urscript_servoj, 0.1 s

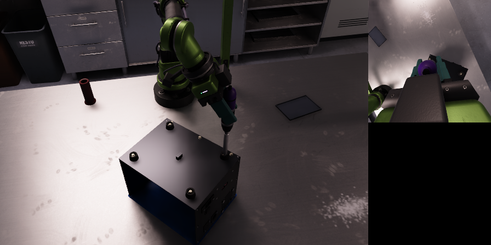R joints 0 30 -3 53 -4 109 -111, 514 92 1103, 13 49 -86, 96 -26 0, 34. Camera 1039 -63 1587, -72 7 -69, 13 99 -4
servoj([-0.0032, 0.5312, -0.0609, 0.9279, -0.0643, 1.8960, -1.9317])
rq_move(162)

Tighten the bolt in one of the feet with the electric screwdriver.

servoj([-0.0035, 0.5286, -0.0604, 0.9356, -0.0606, 1.8888, -1.9307])
rq_move(255)
